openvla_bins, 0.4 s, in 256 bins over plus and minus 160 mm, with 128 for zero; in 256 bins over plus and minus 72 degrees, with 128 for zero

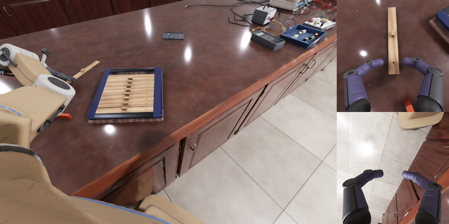R 501 120 274, 0 64 77, -79 -47 39, 39, tips 0 -28 130, 0 27 131. L -472 -165 714, 30 1 96, 90 33 -28, 38, tips 0 28 130, 0 -27 131. Base. Head 28 50. Camera 463, 0 -64 -77

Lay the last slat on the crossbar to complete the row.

128 128 128 128 128 128 78 128 128 128 128 128 128 136 100 119 128 128 128 78 128 128 128 128 128 128 128 128 128 128 128
